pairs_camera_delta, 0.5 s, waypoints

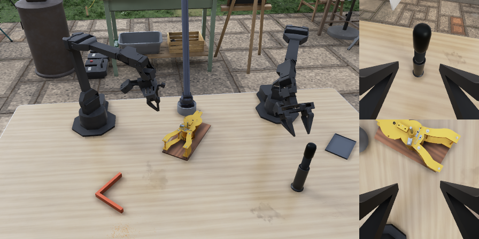R -96 -61 1248, 22 75 62, 10 61 -78, 58. L 443 47 1103, 18 97 -18, -97 15 -19, 56. Camera 918, 0 -80 -60

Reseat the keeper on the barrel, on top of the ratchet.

R: position x=+98 y=+56 z=+88 rotation rx=-0.9 ry=+11.4 rz=+11.8 grip=-35 | L: position x=+0 y=+0 z=+0
